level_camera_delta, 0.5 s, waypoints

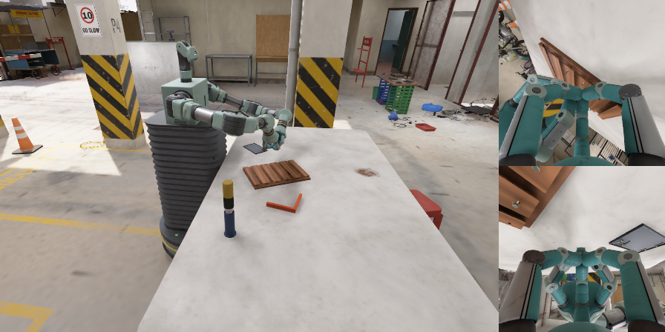R 142 618 1411, 25 82 51, -59 -29 75, 1, tips 0 -9 132, 7 4 131, -7 4 131. L 144 631 1412, -33 66 -68, 29 75 59, 0, tips 0 9 131, 7 -3 131, -7 -4 131. Base. Camera 702, 0 47 88, 100 0 0

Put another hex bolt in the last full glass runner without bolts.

R500500500500500500499t500502499i496498498m503498498 L500500500500500500504t500502500i502499500m498499500 B500500500
